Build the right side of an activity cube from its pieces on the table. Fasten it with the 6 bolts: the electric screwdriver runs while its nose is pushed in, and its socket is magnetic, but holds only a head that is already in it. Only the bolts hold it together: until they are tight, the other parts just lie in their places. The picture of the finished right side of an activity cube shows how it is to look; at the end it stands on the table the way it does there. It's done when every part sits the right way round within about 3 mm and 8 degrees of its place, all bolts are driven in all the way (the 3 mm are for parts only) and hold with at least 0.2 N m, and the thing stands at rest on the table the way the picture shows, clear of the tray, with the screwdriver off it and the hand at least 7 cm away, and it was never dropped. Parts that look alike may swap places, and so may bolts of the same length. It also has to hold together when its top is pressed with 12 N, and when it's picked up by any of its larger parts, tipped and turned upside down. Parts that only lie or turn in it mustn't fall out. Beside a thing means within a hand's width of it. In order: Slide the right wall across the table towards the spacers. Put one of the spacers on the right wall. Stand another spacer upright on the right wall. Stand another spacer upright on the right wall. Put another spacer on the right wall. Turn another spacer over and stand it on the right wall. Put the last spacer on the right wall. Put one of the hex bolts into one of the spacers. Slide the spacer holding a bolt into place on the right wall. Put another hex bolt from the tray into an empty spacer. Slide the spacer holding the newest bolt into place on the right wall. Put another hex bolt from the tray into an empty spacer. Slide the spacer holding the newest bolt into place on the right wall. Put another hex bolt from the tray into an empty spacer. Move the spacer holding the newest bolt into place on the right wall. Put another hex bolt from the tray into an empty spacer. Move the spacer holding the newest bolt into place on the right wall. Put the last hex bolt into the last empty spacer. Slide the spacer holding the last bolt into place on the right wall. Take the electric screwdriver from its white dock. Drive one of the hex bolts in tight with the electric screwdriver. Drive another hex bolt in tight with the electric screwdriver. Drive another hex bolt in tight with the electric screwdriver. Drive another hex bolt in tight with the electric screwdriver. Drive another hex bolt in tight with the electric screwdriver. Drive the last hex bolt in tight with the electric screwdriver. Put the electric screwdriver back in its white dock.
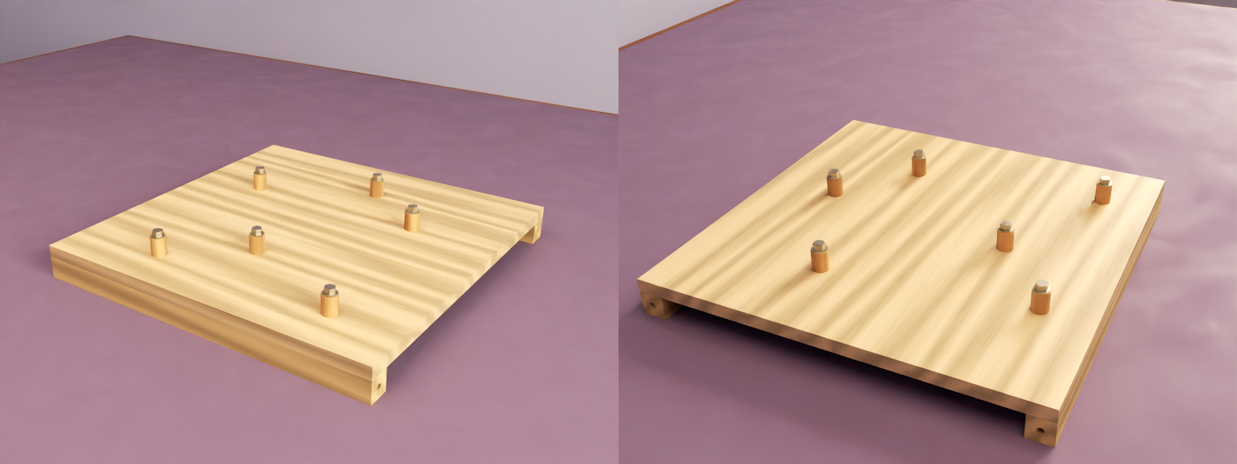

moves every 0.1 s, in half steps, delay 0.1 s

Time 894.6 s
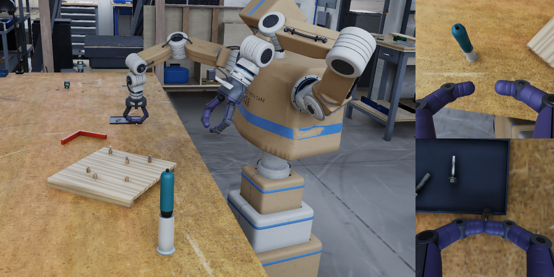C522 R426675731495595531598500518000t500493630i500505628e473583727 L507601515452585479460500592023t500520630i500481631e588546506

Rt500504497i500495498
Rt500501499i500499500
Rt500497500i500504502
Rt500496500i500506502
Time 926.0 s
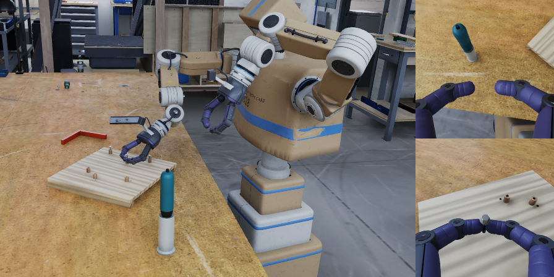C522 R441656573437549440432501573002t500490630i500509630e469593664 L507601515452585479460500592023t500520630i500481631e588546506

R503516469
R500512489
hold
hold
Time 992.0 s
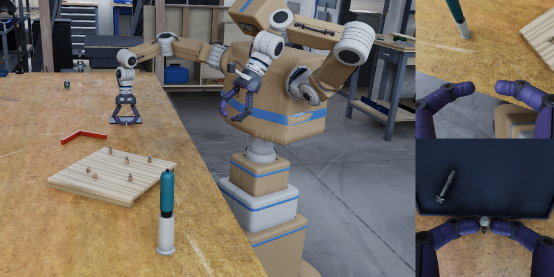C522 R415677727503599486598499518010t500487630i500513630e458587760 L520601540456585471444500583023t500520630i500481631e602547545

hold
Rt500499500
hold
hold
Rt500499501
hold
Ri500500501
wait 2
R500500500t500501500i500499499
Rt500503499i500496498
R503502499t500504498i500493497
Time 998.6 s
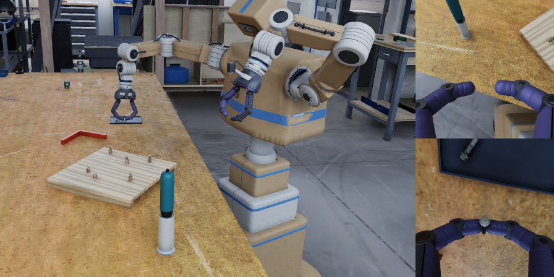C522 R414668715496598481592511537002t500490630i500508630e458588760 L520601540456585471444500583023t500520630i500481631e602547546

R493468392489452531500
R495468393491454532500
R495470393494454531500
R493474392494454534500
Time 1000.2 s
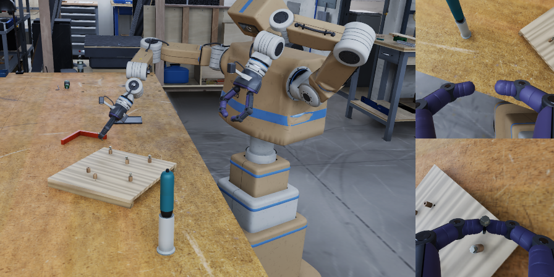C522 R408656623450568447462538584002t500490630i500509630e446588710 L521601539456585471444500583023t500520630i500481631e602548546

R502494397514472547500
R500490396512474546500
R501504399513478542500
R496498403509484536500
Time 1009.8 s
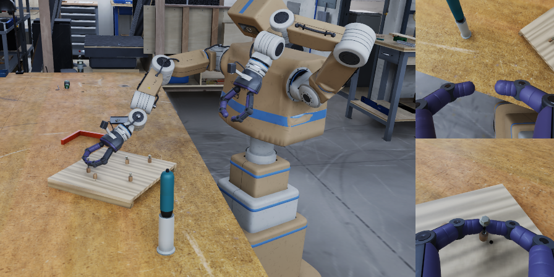C522 R407662582437549440431500572002t500490630i500509630e461599674 L521601539456585471444500583023t500520630i500481631e602547546

hold
R501500503
hold
hold
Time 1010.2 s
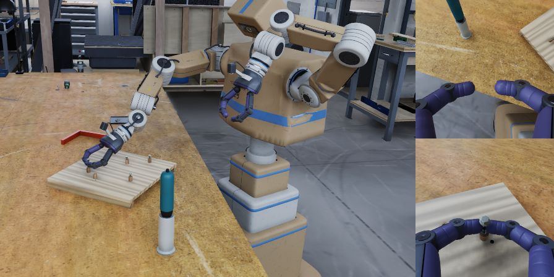C522 R407663581437549440431500572002t500490630i500509630e461599674 L521601539456585471444500583023t500520630i500481631e602547546

hold
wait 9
Ri500499500
hold
hold
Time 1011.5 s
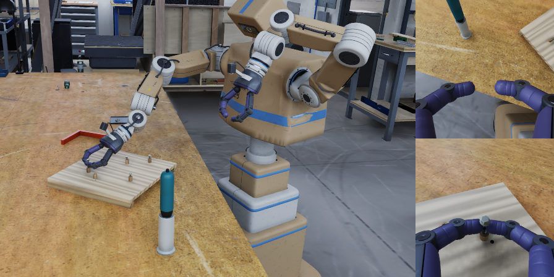C522 R407663581437549440431500572002t500490630i500509630e461599674 L521601539456585471444500583023t500520630i500481631e602547546

Ri500498499
hold
hold
hold
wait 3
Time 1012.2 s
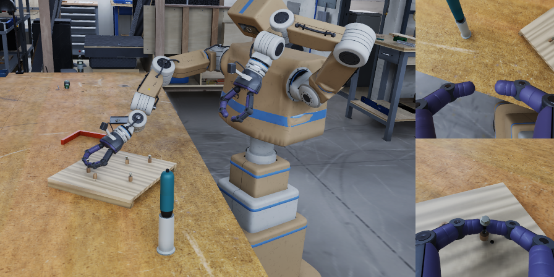C522 R407663581437549440431500572002t500490630i500509630e461599674 L521601539456585471444500583023t500520630i500481631e602547546

hold
hold
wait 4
R501498503
hold
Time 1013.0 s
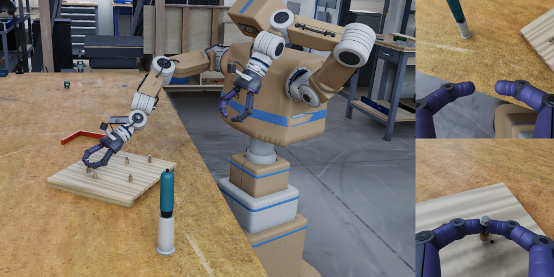C522 R407663581437549440431500572002t500490630i500509630e461599674 L521601539456585471444500583023t500520630i500481631e602547546

R502498504
hold
hold
hold
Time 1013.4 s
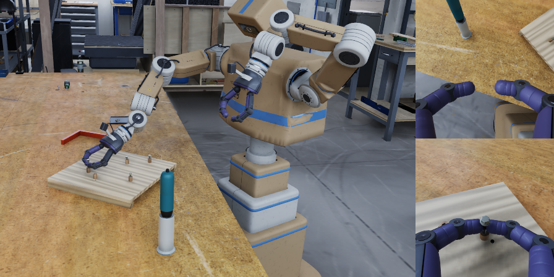C522 R408663581437549440431500572002t500490630i500509630e461599674 L521601539456585471444500583023t500520630i500481631e602547546

hold
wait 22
R501498503
R501500503
R501502505
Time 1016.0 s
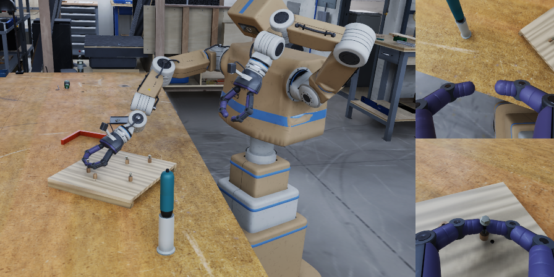C522 R407663581437549440431500572002t500490630i500509630e461600674 L521601539456585471444500583023t500520630i500481631e602547546

Rt500501500i500499500
R501498503t500499500i500501500
Rt500496500i500504500
Rt500494500i500506500
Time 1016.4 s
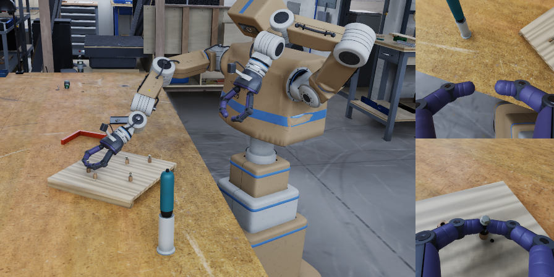C522 R407664581437549440431500572005t500489630i500510630e461600673 L521601539456585471444500583023t500520630i500481631e602547546

Rt500491500i500509500
hold
hold
hold
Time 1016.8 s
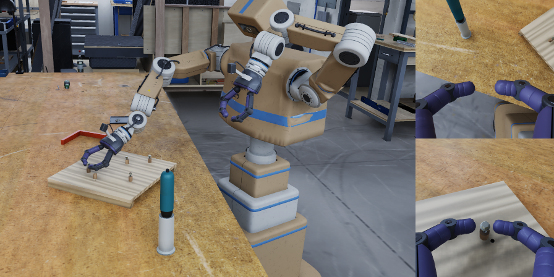C522 R407664581437549440431500572022t500480630i500519630e461600673 L521601539456585471444500583023t500520630i500481631e602547546

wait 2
R501500505
R500506504
R501510503
R502512504
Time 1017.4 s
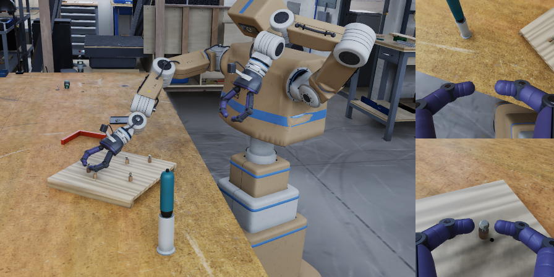C522 R407665581437549440431500572023t500480630i500519630e462601673 L521601539456585471444500583023t500520630i500481631e602547546

R501510505
R500506504
R501502503
hold
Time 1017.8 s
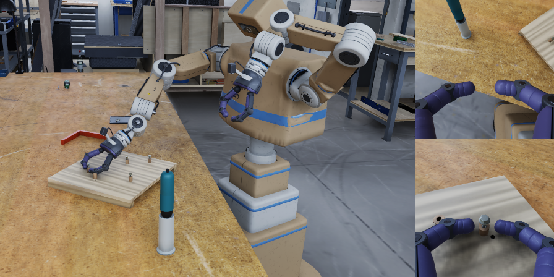C522 R407668581437549440431500572023t500480630i500519630e462603673 L521601539456585471444500583023t500520630i500481631e602547546

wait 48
Rt500502500i500499500
Rt500504499i500496499
hold
hold
Rt500502500i500497499
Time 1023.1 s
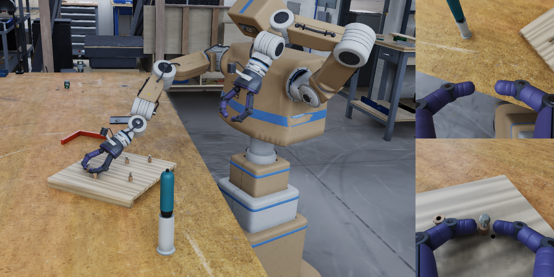C522 R407668582437549440431500572016t500483629i500516630e462603673 L521601539456585471444500583023t500520630i500481631e602547546

hold
hold
Rt500502500i500498500
hold
Ri500498500
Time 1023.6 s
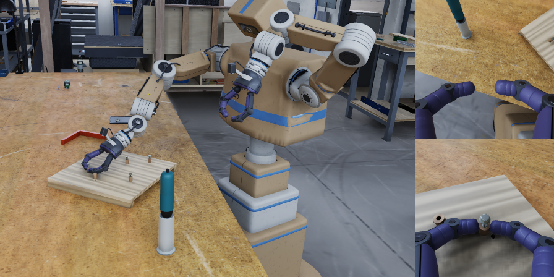C522 R407668582437549440431500572011t500486629i500513629e462603673 L521601539456585471444500583023t500520630i500481631e602547546

Rt500502499i500498499
Ri500497499
R501494503t500502499
R501490503
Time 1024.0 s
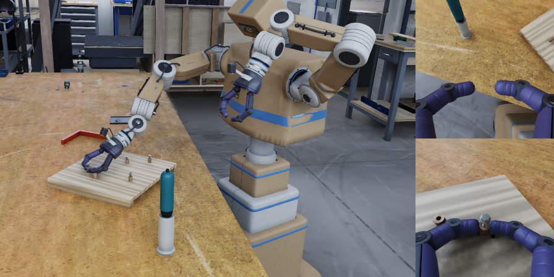C522 R407668582437549440431500572010t500486629i500513629e462603673 L521601539456585471444500583023t500520630i500481631e602547546

R501484503
R501478505
R500478507
R499486513
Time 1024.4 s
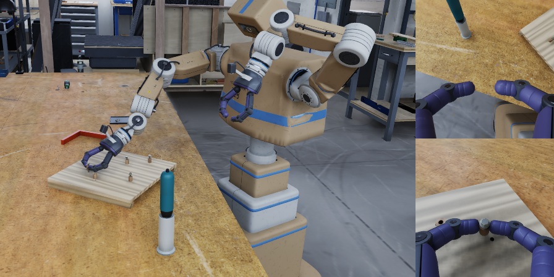C522 R407664582437549440431500572010t500486629i500513629e461600674 L521601539456585471444500583023t500520630i500481631e602547546

R499492518
R496496519
R498500515
R499506509
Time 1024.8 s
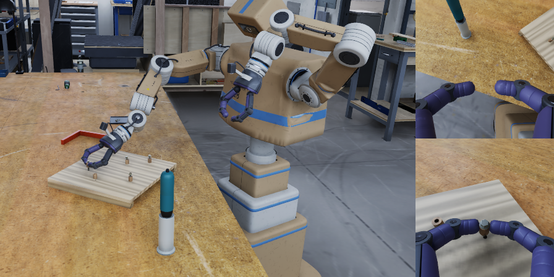C522 R407664585437549440431500572010t500486629i500513629e459599676 L521601539456585471444500583023t500520630i500481631e602547546

R500508504
R501510503
R502510504
R502508504
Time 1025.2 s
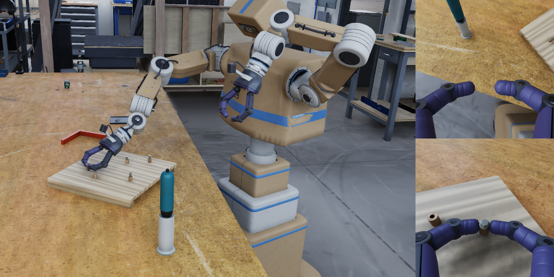C522 R406667585437549440431500572010t500486629i500513629e459601676 L521601539456585471444500583023t500520630i500481631e602547546

Rt500501500i500499500
Rt500501500i500499500
Rt500498500i500502500
Rt500495500i500504500
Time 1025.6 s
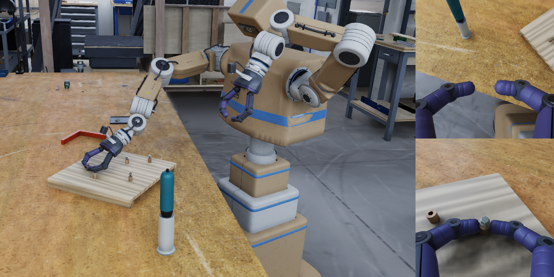C522 R406667585437549440431500572011t500486630i500513630e460601676 L521601539456585471444500583023t500520630i500481631e602547546

Rt500495500i500505500
R501498503
Rt500498500i500503500
hold
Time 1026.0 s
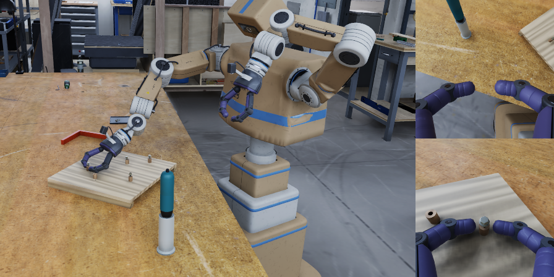C522 R406668585437549440431500572021t500481630i500518630e460602676 L521601539456585471444500583023t500520630i500481631e602547546

Ri500501501
Ri500501501
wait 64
R502492504
R502486504
R501478503
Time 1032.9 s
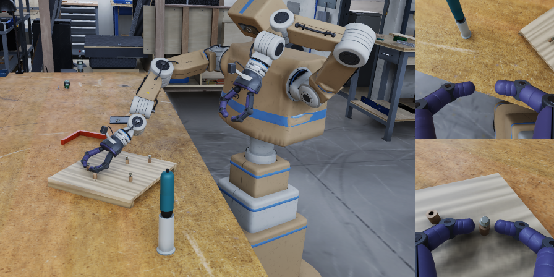C522 R407667585437549440431500572023t500480630i500519631e459601676 L521601539456585471444500583023t500520630i500481631e602547546

R501470503
R500458507
R501450514501500498500
R504456530504500493500
